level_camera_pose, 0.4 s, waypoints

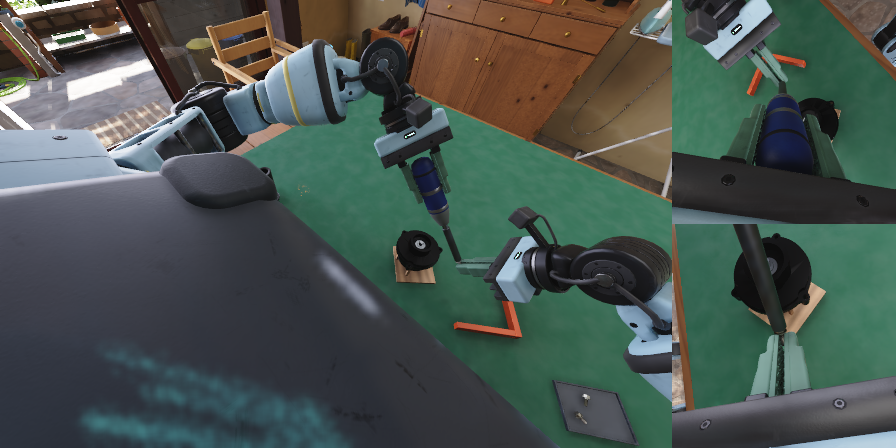R 259 440 204, -40 82 40, 71 1 70, 4. L 169 313 292, 46 72 -52, -86 51 -6, 37. Head 45 55. Camera 569, 0 82 57, 100 0 0
R565610301460582540571501570004 L542578323546572448414551494037 E500500

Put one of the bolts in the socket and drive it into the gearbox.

R564609302459582540571501571000 L543578322547571448415551493027
